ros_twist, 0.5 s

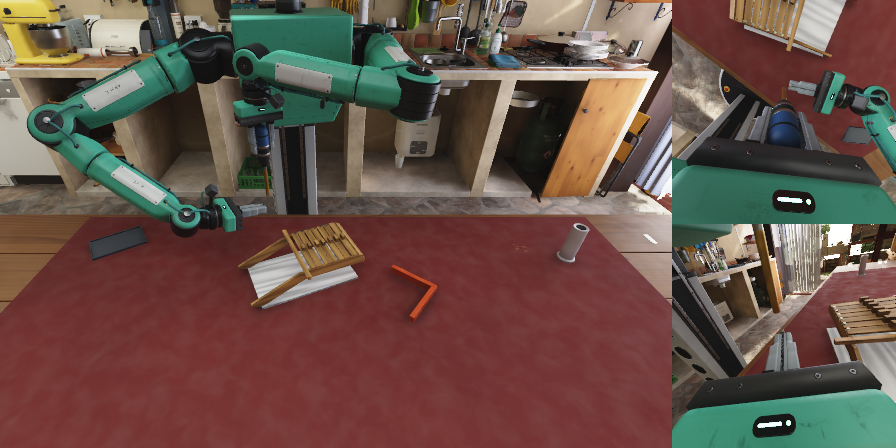R 314 -155 118, -29 95 -15, 96 29 0, 2. L 304 -129 303, -1 -1 -100, 29 -96 1, 36. Base. Camera 1194 -165 700, -77 21 -60, 25 97 1

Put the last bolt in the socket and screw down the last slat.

right_twist: {linear: {x: 0.000, y: 0.000, z: 0.000}, angular: {x: 0.00, y: 0.00, z: 0.00}}
right_gripper: {position: 0.000}
left_twist: {linear: {x: 0.000, y: 0.000, z: 0.000}, angular: {x: 0.00, y: 0.00, z: 0.00}}
left_gripper: {position: 0.026}
cmd_vel: {linear: {x: 0.000, y: 0.000}, angular: {z: 0.000}}
